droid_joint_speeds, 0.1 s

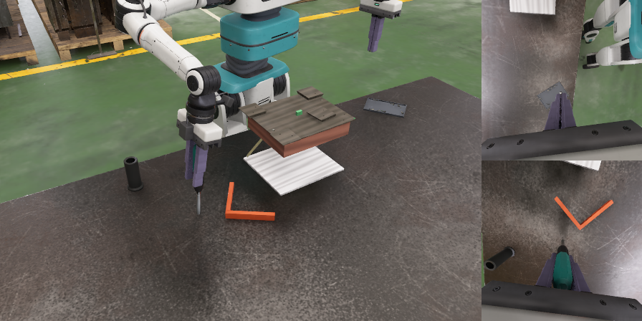R joints 101 79 -117 83 -96 77 -79, 413 -594 134, -2 -17 -98, 99 -11 0, 27. L joints 95 58 -86 124 -84 95 -24, 368 230 244, 0 0 -100, -100 0 0, 2. Torso joints 395. Base. Camera 1111 -1067 802, -60 54 -59, 67 74 0

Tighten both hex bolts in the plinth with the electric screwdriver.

[-0.01, 0.02, -0.01, 0.05, -0.02, -0.02, 0.03, 1.00, 0.00, 0.00, 0.00, 0.00, 0.00, 0.00, 0.00, 1.00, 0.000, 0.000, 0.000, 0.00]
